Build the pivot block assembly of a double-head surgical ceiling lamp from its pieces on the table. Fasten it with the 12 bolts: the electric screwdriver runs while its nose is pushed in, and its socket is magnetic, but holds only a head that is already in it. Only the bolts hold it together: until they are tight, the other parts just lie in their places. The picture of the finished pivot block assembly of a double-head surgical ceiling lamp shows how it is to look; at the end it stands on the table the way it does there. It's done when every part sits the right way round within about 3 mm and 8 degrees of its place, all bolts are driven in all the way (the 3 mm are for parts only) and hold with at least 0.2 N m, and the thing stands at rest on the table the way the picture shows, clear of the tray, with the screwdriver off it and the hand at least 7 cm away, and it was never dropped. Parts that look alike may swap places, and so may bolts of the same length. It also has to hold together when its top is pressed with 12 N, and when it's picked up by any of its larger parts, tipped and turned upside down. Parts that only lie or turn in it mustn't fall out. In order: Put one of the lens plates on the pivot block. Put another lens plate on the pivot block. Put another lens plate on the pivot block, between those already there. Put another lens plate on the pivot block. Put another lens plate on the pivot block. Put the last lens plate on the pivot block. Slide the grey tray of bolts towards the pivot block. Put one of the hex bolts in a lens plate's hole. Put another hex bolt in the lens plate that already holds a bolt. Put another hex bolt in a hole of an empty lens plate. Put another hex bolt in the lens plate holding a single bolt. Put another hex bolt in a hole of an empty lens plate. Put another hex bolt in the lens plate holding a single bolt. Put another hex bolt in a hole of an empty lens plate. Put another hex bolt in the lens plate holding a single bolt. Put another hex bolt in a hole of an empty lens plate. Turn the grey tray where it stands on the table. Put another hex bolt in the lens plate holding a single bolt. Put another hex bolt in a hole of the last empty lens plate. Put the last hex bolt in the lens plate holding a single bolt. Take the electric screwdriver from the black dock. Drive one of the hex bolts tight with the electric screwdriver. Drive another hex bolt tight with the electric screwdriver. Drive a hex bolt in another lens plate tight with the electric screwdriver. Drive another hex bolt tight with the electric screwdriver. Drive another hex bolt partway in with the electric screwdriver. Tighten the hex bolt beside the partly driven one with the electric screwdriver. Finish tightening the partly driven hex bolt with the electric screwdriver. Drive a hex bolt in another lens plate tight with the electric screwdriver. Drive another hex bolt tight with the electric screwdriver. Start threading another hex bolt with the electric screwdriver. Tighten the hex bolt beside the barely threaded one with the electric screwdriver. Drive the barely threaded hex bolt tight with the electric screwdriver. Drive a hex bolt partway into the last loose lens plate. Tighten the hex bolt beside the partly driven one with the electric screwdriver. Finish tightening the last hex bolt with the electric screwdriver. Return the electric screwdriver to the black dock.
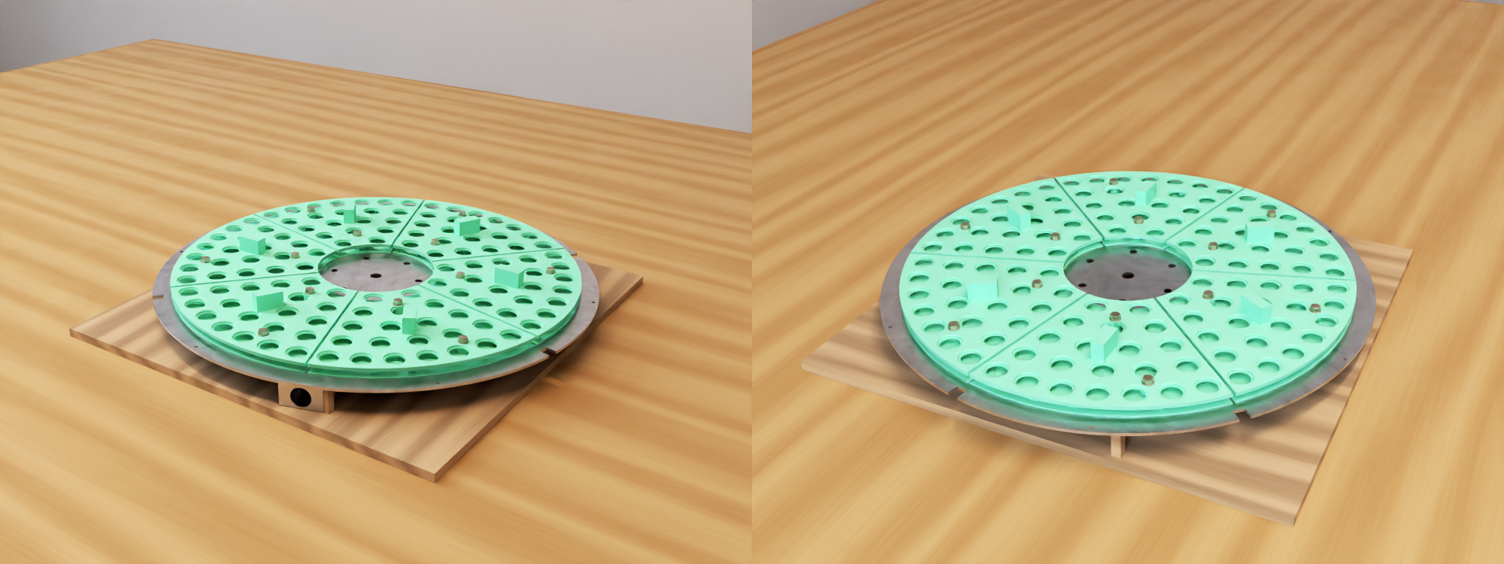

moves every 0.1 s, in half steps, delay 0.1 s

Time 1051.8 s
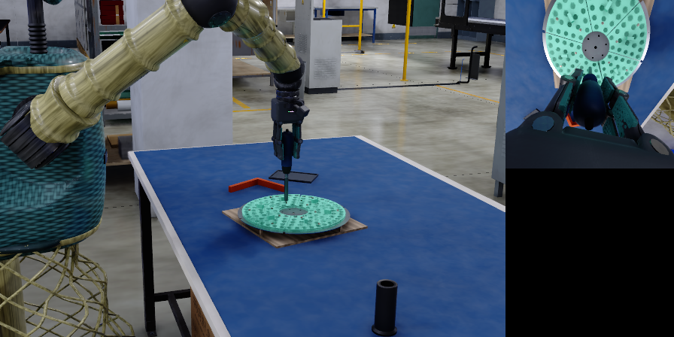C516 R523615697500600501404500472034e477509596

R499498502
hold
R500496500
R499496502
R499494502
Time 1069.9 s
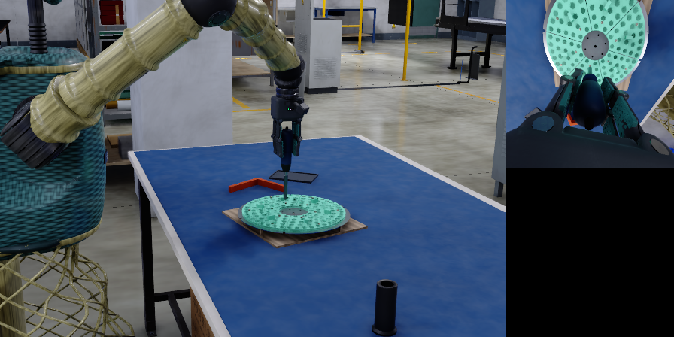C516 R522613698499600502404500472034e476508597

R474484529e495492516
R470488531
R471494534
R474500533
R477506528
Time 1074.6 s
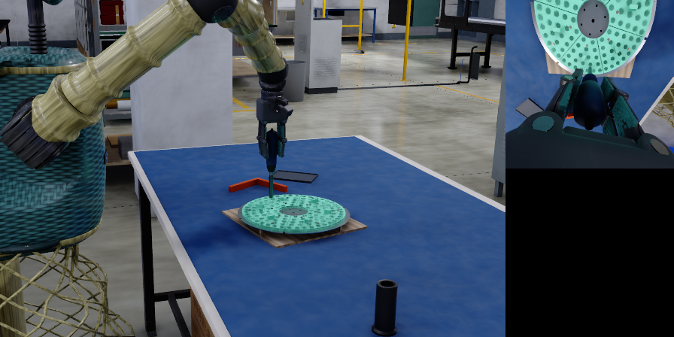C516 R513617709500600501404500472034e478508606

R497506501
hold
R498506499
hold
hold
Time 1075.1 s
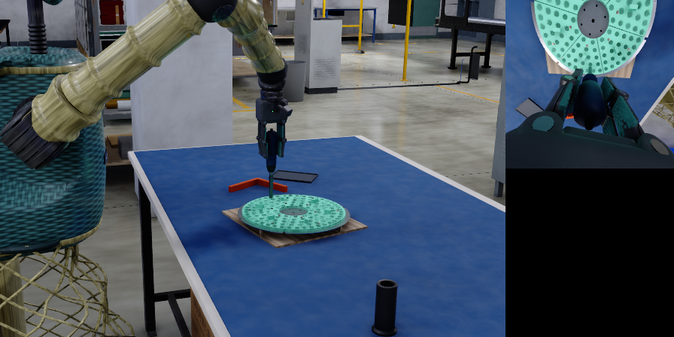C516 R513617709500600501404500472034e477508606

R500506500
hold
R502506501
R501506503
R499506502
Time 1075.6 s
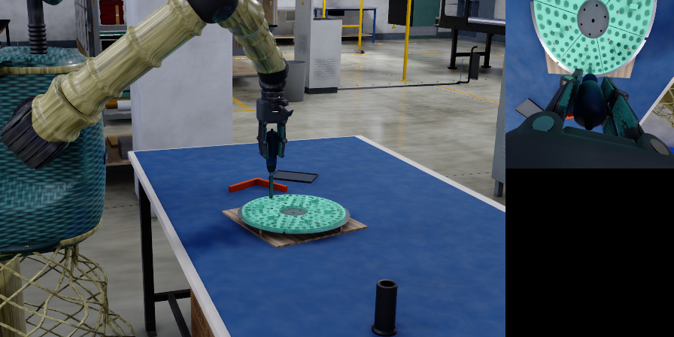C516 R513617709499600501404499472034e478508606

R497506501
hold
R498506499
R498506499
hold
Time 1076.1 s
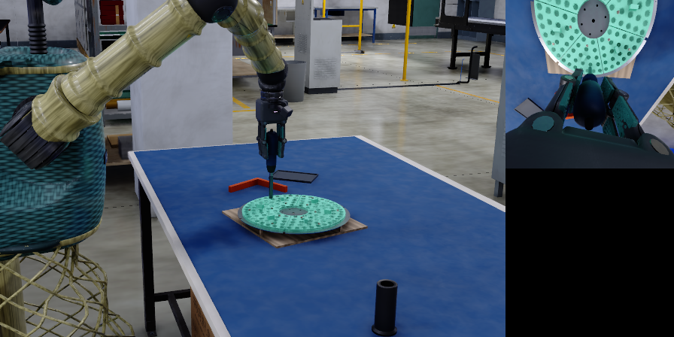C516 R513618709500600501404500471034e478508606

R500506500
hold
hold
hold
hold
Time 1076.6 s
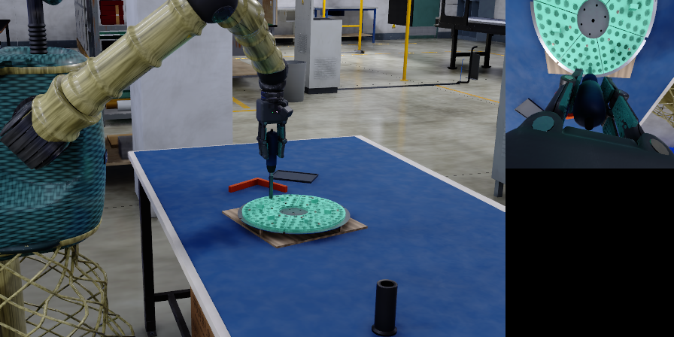C516 R513618709500600501404500472034e478508606

hold
hold
R499508502
hold
R500508500
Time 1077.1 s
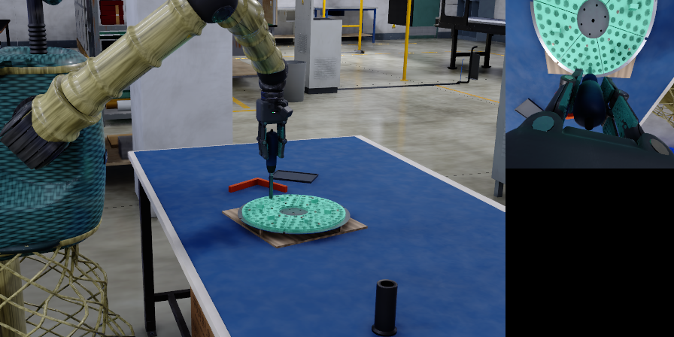C516 R513618709500600501404500472034e478508606

R498508499
hold
hold
hold
hold
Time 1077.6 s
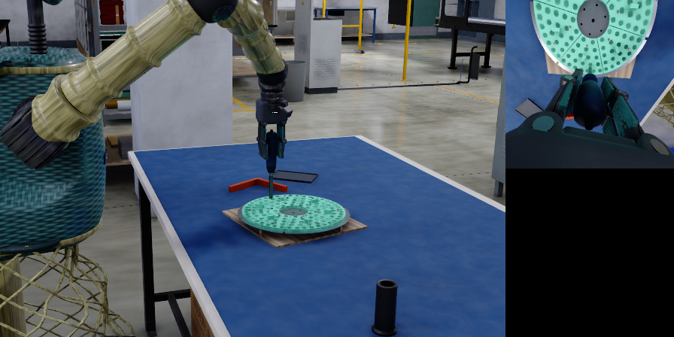C516 R513618709500600501404500472034e478508606

hold
hold
hold
hold
hold
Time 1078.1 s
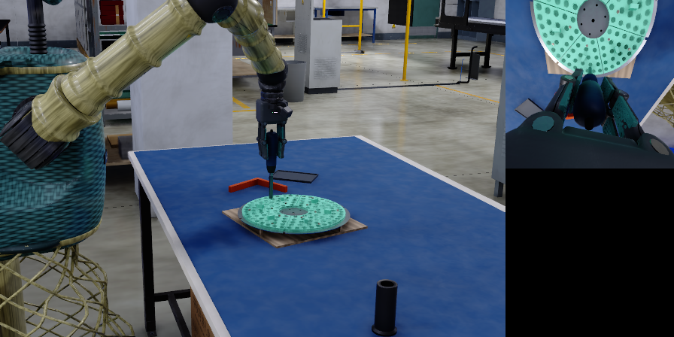C516 R513618709500600501404500472034e478508606

hold
hold
hold
hold
hold
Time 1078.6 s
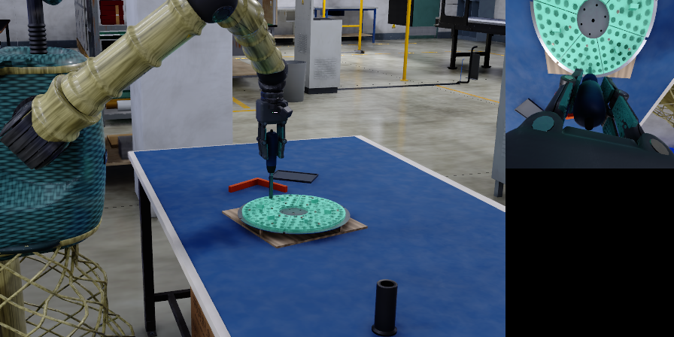C516 R513618709500600501404500472034e478508606

hold
hold
hold
hold
hold
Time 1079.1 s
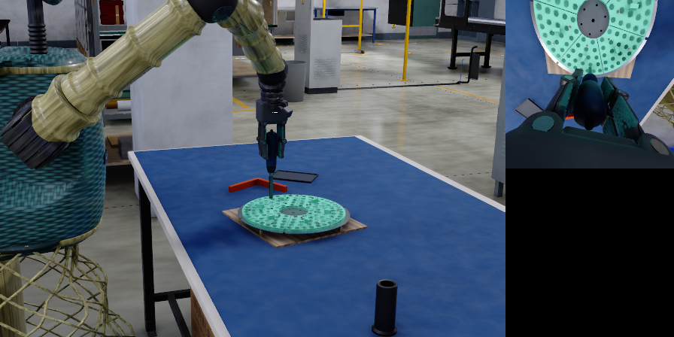C516 R513618709500600501404500472034e478508606

hold
hold
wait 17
R500504500
R500500500
R500498500
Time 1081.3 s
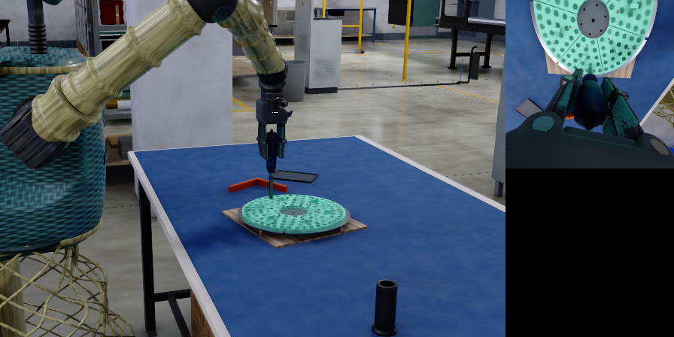C516 R513618709499600501404500472034e478508606

R498496499
R498496499
hold
R500496500
R500494500
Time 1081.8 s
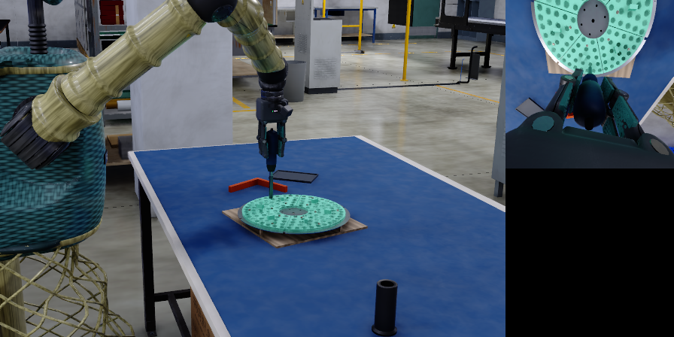C516 R513617709500600502404500472034e477507606

hold
R500492500
R500490500
hold
R499494502
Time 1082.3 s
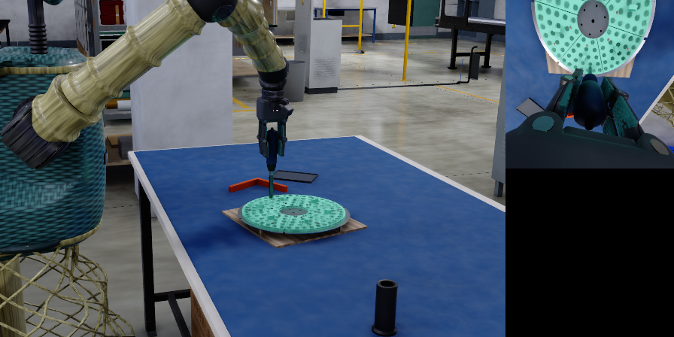C516 R513616709499600502404500472034e477507605

hold
hold
hold
hold
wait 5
R498492499
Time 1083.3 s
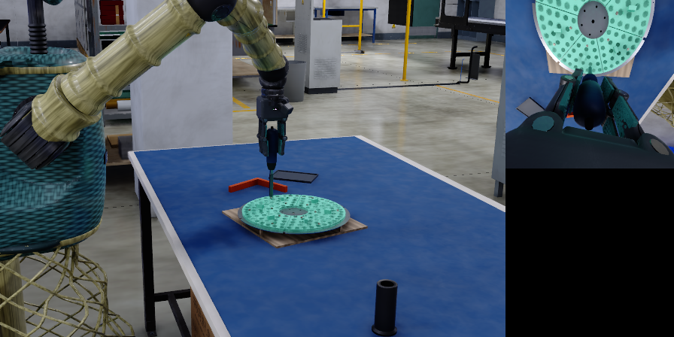C516 R513616709499600501404500472034e477507606

R498482499
R500466500
R500456500e491490488
R501448494
R505444484
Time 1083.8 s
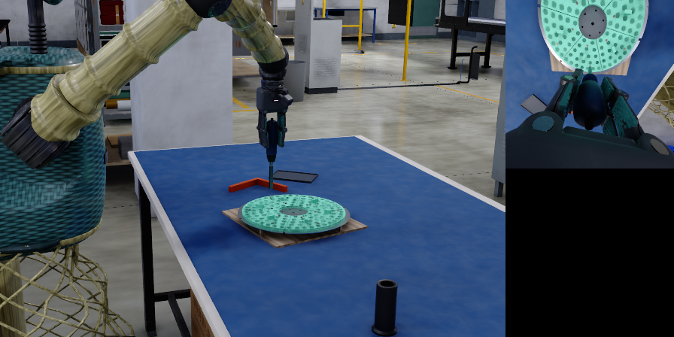C516 R513607708499600501404500472034e474504603

R508442470
R511446458
R515458442e480496442
R519470428
R524484415
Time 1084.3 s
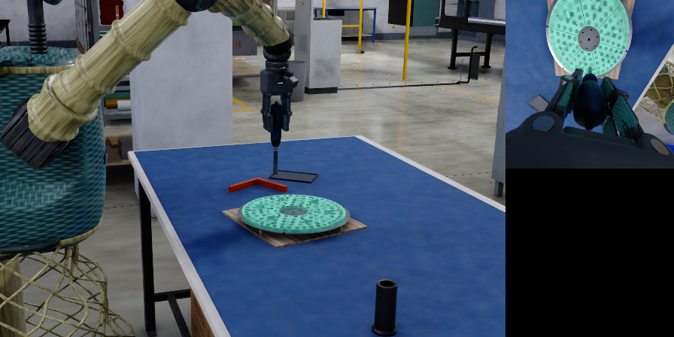C516 R517595695499600502404500472034e469502590

R527492405e482514420
R527498400
R530500400
R528498403e479522425
R526498402
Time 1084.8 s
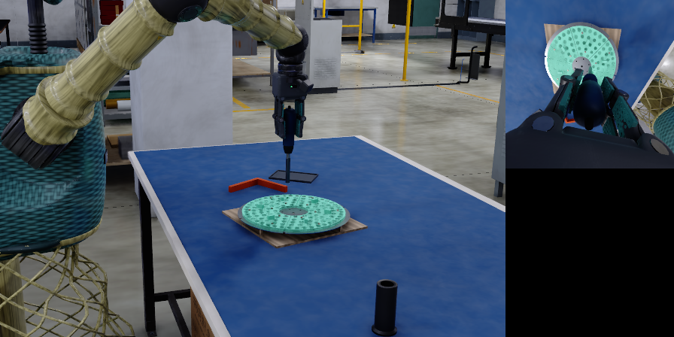C516 R524594669499600502404500472034e463507568

R527498400
R527498400e473526431
R526496402
R527496400
R527496400e472528440
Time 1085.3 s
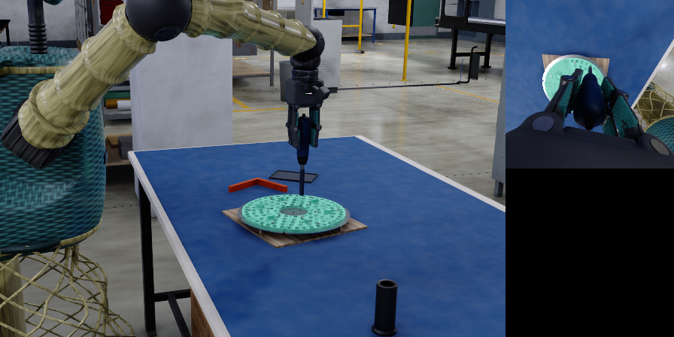C516 R532594641499600502404500472034e456513550

R527496400
R528498399
R529496401e472530452
R529496401
R529498401
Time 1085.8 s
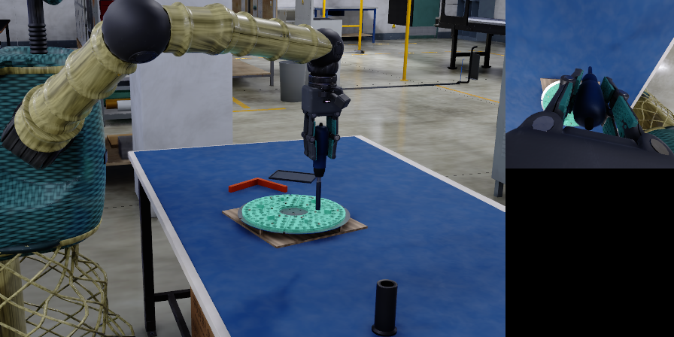C516 R540594614499600502404500472034e448522536

R530498400
R530496400e480530463
R530496400
R528498399
R526496402
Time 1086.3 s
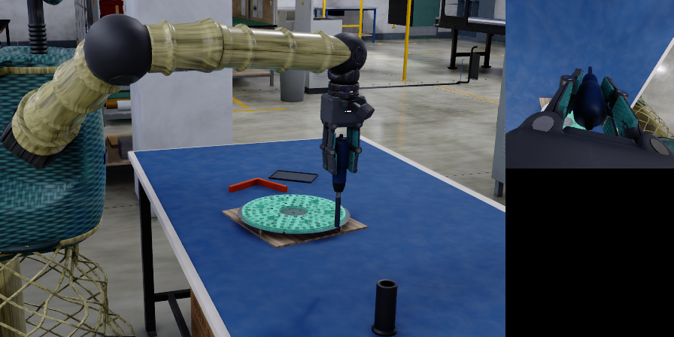C516 R548594586499600502404500472034e443529527

R526492402e486524476
R528494403
R527498400
R529498401
R527496405e499520490
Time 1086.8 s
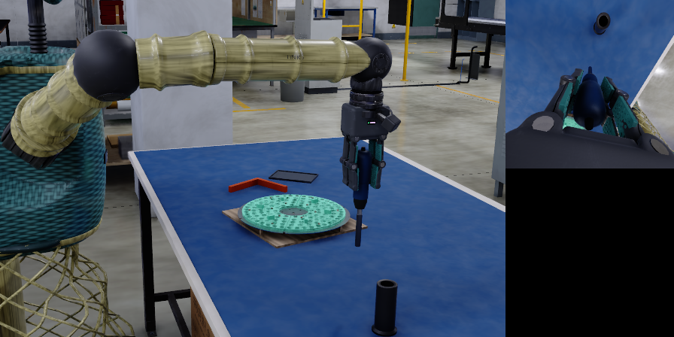C516 R555594559499600502404500472034e440535522

R526498416
R522500425
R519498444
R515498458
R510498475
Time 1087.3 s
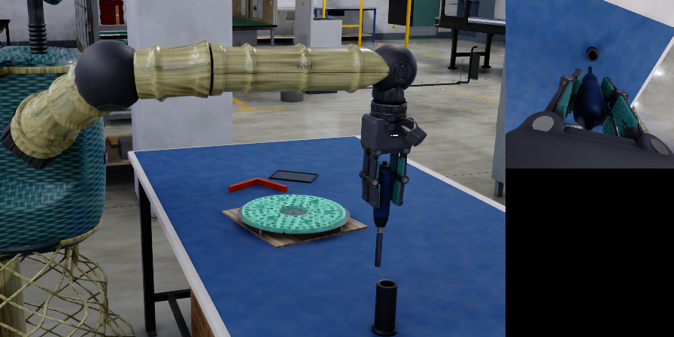C516 R561595539499600502404500472034e442538521

R504498489
R502496497
hold
hold
hold
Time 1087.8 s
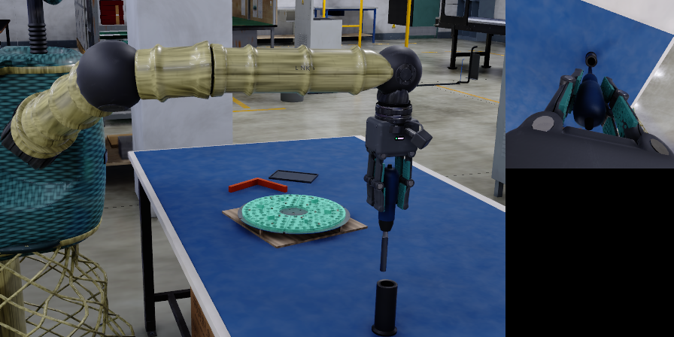C516 R561596538500600501404500472034e442538521

hold
hold
hold
hold
hold
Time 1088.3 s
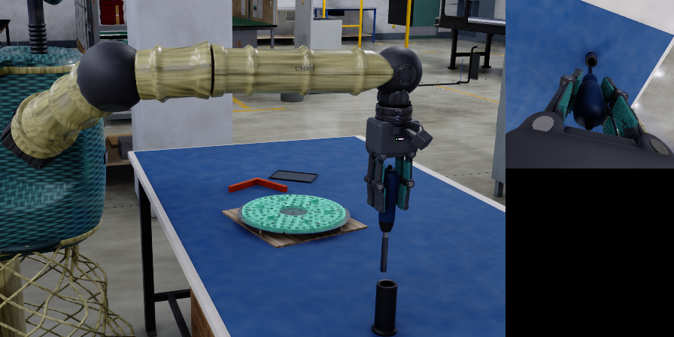C516 R561596537500600502404500472034e442538521

hold
hold
hold
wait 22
R499498502
R500498500
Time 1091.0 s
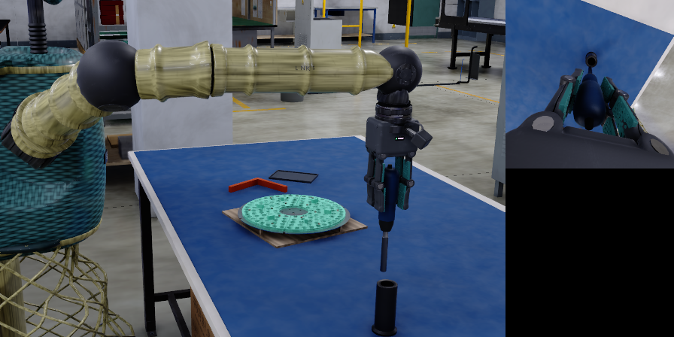C516 R561596538500600502404500472034e442538521

R500502496
R501504494499500497500
R501510491
R501514491
R501522491
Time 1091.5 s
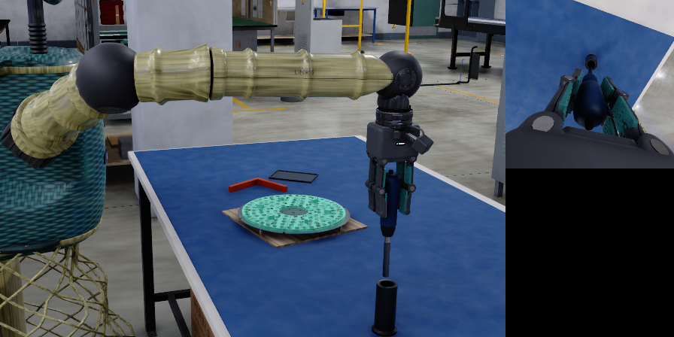C516 R562599535501600501404501472034e442539521

R501530494e501518494
R499536497
R498540499
R497540501
R497540501
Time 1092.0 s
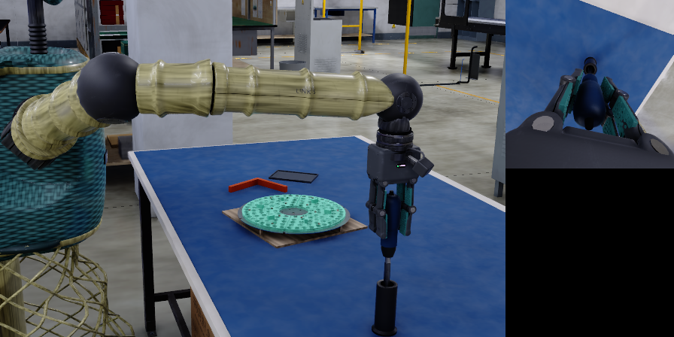C516 R562609534501600501404501472034e442544519

R499538502
R498532503
R498524503
R499514502
R501506503
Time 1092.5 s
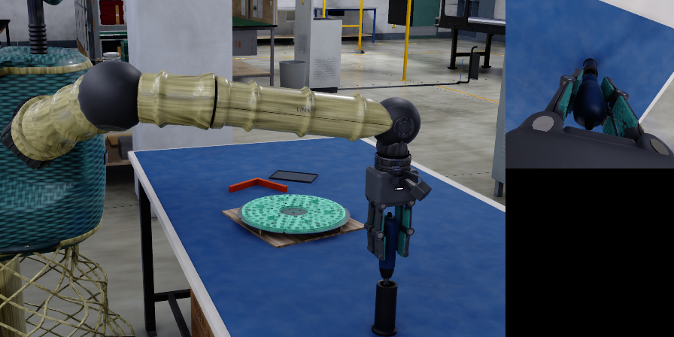C516 R562618534501600501404501472034e443546519

hold
hold
R497496501
hold
hold
hold
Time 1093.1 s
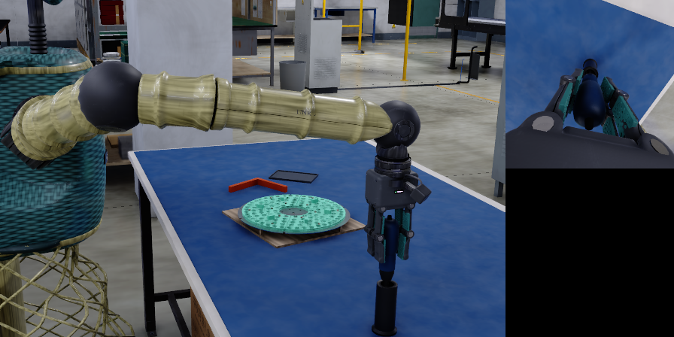C516 R562619534501600501404501472034e443546519

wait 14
R499498502
R499502502
R499504502
R499504502e500508496
R499504502
R499506502
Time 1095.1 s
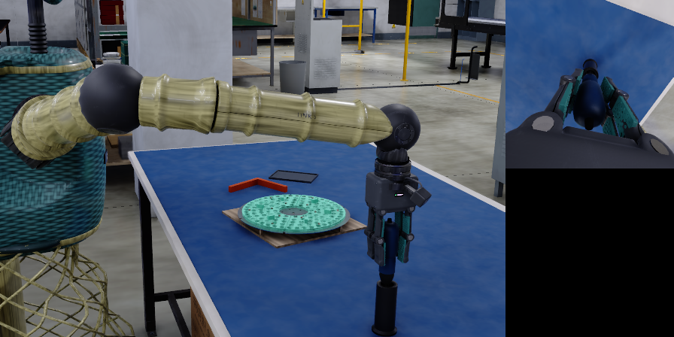C516 R562621534501600501404501472034e443547518

R499506502
R498506503
R498504503498500499500
R498506503
R498494503
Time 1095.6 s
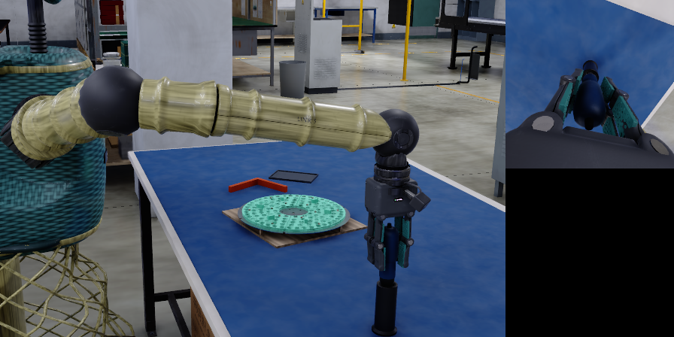C516 R562623534502600500404502472034e443548518

R498490503
hold
hold
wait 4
R498500503
R498504503
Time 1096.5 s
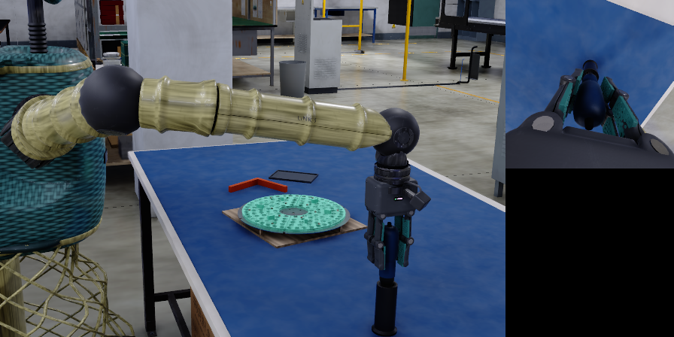C516 R562622534501600500404501472034e443547518

R498506503
R499496502
R498492503
hold
hold
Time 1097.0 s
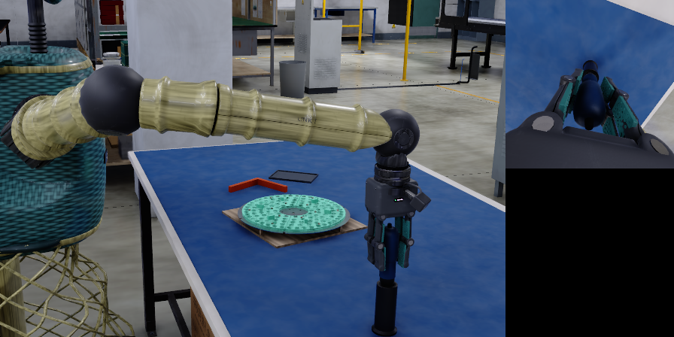C516 R562623534501600500404501472034e443547518

R498496503
hold
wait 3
R498498503500500500528
hold
R498498503
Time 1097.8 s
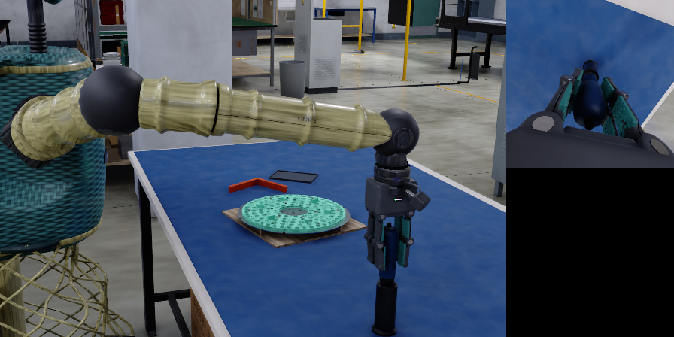C516 R562622534501600500404501472043e443547518

hold
R499498502
R500492500
R499484497
R500466500
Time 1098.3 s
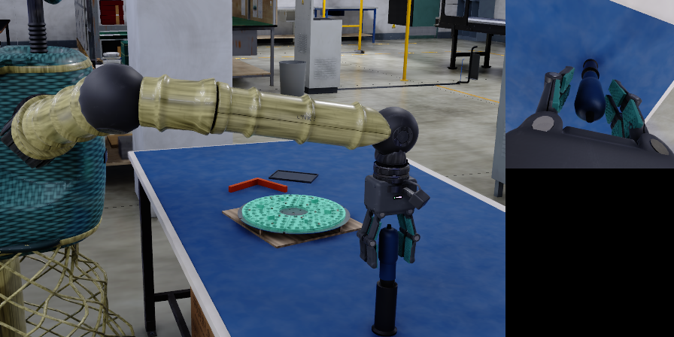C516 R562621534501600500404501472062e443547518

R501448503
R500436504
R498430503
R499426502e497482505
R499428502
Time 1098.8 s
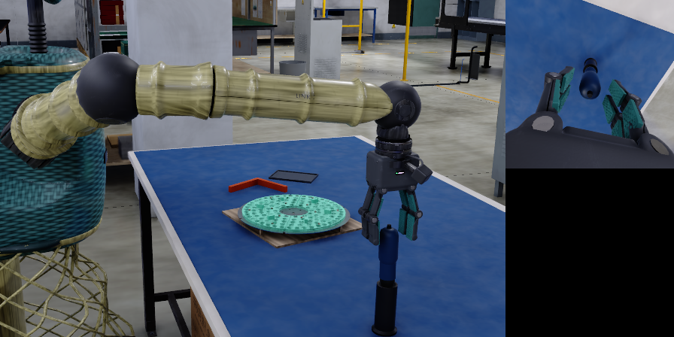C516 R562606534501600500404502472062e442541520

R500436500
R499446497
R498460499
R499472502
hold
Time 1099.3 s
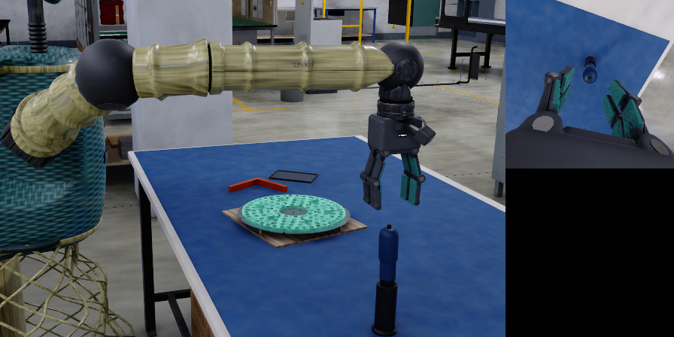C516 R562592534501600501404501472062e441537521

R499496502
R499500502
hold
hold
hold
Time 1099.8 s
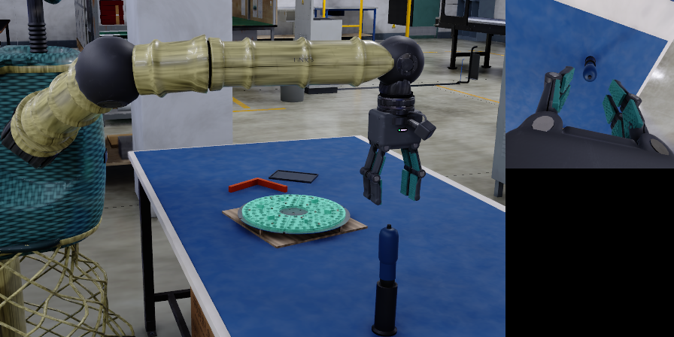C516 R562591534501600500404501472062e441537522

R499498502
hold
hold
hold
hold
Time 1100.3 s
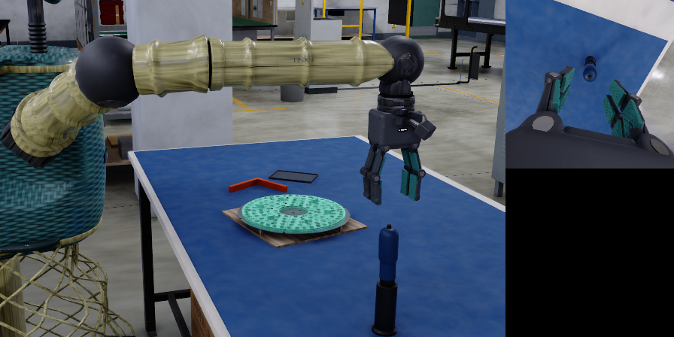C516 R562591534501600500404501472062e441537522

done
